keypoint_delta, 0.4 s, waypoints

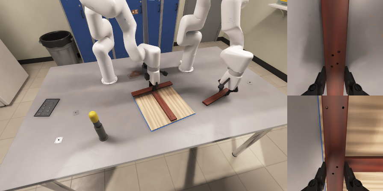R 53 613 700, 0 100 0, 40 0 -92, 40. L 551 633 666, -1 100 0, -52 -1 85, 40. Camera 658, -1 71 71, 100 2 0

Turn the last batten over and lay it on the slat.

R500502500493500517507500483 L500500500505500492495500508
